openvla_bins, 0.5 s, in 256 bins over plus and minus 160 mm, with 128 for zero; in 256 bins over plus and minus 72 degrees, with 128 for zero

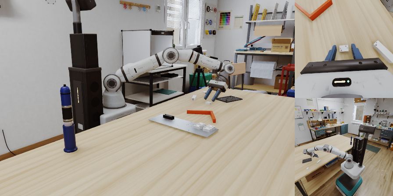R 379 2 1385, -56 80 -23, -61 -21 77, 47. Base. Camera 1147, 0 -97 -25

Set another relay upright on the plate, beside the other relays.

128 134 129 128 128 128 110 128 128 128
